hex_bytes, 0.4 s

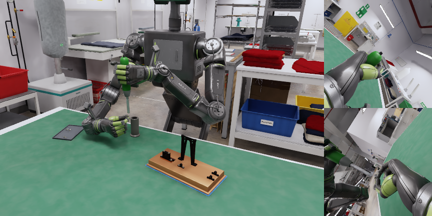R -126 425 988, 95 -28 14, 13 -4 -99, 0, tips 18 38 106, 20 51 107, 7 45 64, -10 43 57, -22 42 51. L -203 214 994, -100 -6 5, 5 12 99, 0, tips 36 -63 103, 20 -36 70, 5 -34 70, -9 -30 65, -21 -30 63. Base. Camera 562, 0 36 93, 100 -1 0

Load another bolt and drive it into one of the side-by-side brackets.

87A7FF8137FE75A82EFFF800800800800800800800800800800800800800800800800800800800800800FFF8008008007EA800800800800800800800800800800800800800800
